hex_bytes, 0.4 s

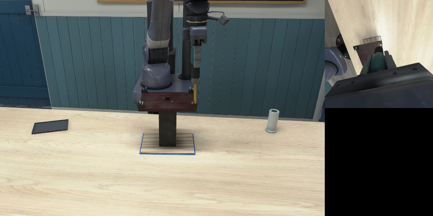R 109 294 969, 2 100 -2, 6 -2 -100, 34. Base. Camera 649, 0 43 90, 100 1 0

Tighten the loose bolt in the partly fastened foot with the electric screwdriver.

80481A73F800800800FFF800800800
